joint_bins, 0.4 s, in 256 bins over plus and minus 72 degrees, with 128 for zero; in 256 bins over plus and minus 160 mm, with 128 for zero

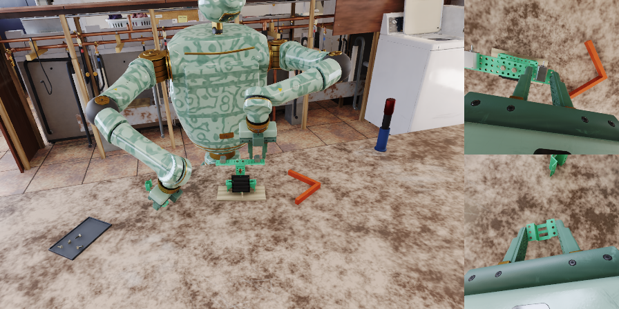R joints 90 34 -106 82 -128 124 137, 442 -269 798, -50 -28 -82, -69 70 19, 47. L joints 104 19 -101 98 139 -105 96, 420 54 904, -26 6 -96, 24 97 0, 31. Torso joints 265. Base. Camera 1249 -181 1392, -86 16 -49, 21 98 -5

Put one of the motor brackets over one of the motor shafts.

118 152 150 144 145 101 108 97 142 138 130 138 139 123 130 72 128 128 128 128
